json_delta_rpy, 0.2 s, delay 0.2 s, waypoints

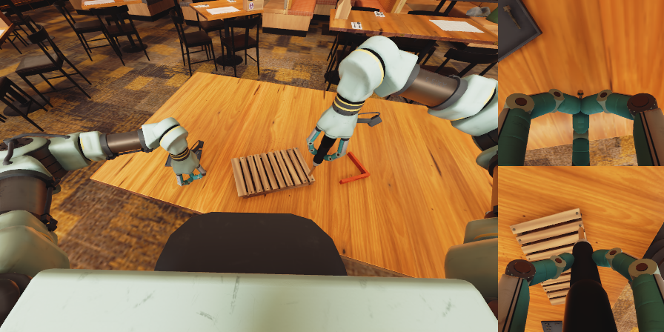R 436 -212 215, 0 0 -100, -87 50 0, 22, tips 0 -17 146, 20 11 147, -16 8 147. L 439 229 32, 0 0 -100, 3 -100 0, 0, tips 0 7 133, 7 -4 133, -7 -4 133. Base. Camera 99 1 596, 58 1 -81, 2 -100 0

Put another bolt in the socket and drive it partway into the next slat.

{"right": {"position": {"x": 0.8, "y": 15.2, "z": 90.3}, "rotation": {"roll": 0.1, "pitch": -0.1, "yaw": 0.1}, "grip": 0.05, "thumb": {"thumb_x": 2.0, "thumb_y": 18.0, "thumb_z": -10.0}, "index": {"index_x": -29.0, "index_y": -15.0, "index_z": -19.0}, "middle": {"middle_x": 26.0, "middle_y": -11.1, "middle_z": -16.0}}, "left": {"position": {"x": 2.9, "y": -18.1, "z": 62.2}, "rotation": {"roll": -10.3, "pitch": -12.8, "yaw": -9.8}, "thumb": {"thumb_x": 0.0, "thumb_y": -3.7, "thumb_z": -2.5}, "index": {"index_x": -5.0, "index_y": 3.9, "index_z": -4.0}, "middle": {"middle_x": 4.9, "middle_y": 3.1, "middle_z": -3.4}}, "base": {"forward": -0.1, "left": -0.2, "turn_left": 0.0}}
